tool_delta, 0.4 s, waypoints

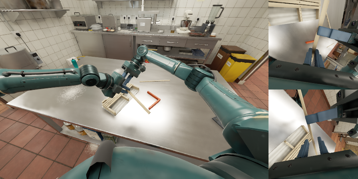R -71 329 419, -58 70 -41, -58 -71 -41, 30. L -40 328 357, 57 71 41, 58 -70 41, 10. Base. Head -15 42. Camera 547, 0 67 74, 100 0 0

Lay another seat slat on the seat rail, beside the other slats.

R501499482501500499500 L500500500500500500490 E500500
